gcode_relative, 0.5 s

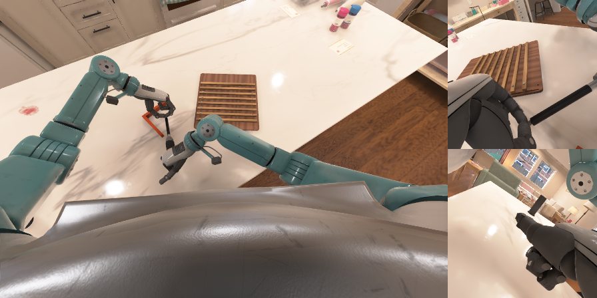R 277 162 25, -22 26 -94, -22 93 31, 0, tips 65 95 79, 22 38 60, 5 36 57. L 489 198 48, -34 -10 -94, -30 95 1, 0, tips 18 -39 106, 19 -51 108, 7 -45 63. Base. Head -4 68. Camera 136 -4 549, 37 -3 -93, -7 -100 0

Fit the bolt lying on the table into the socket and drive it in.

T2 G91 G1 X-2.3 Y-1.1 Z-1.6 A0.3 B0.0 C0.0 S0.0
